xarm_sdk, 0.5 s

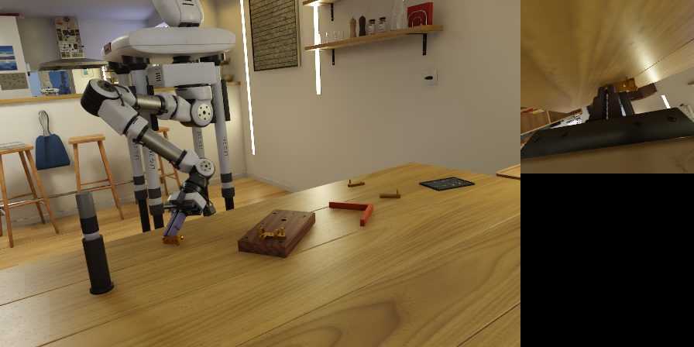R 615 -255 19, 47 -68 -57, 87 46 17, 5. Base. Camera 1555 -511 399, -84 49 -24, 52 85 -7
arm.set_servo_cartesian([615.3, -255.0, 19.0, 163.7, 53.7, 104.8])
arm.set_gripper_position(37)
base.move(0.0, 0.0, 0.0)

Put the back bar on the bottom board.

arm.set_servo_cartesian([624.5, -245.0, 65.2, 164.6, 51.1, 100.6])
arm.set_gripper_position(0)
